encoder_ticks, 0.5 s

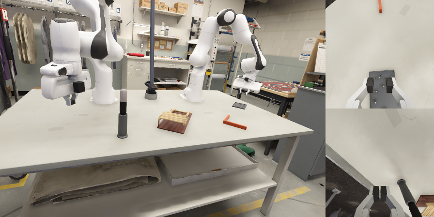R joints -30 12 14 129 -4 39 -66, 577 -506 171, 0 1 -100, -80 60 1, 3. L joints -37 9 -30 145 44 62 23, 281 659 123, 37 -54 -76, -83 -56 0, 22. Camera 1293 -425 406, -87 36 -33, 35 93 10
1710,2189,2206,3517,1999,2493,1296,3,1628,2150,1710,3698,2546,2748,2314,22

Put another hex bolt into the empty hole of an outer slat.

1711,2189,2205,3517,1995,2494,1299,6,1543,2282,1705,3673,2873,2710,2295,22
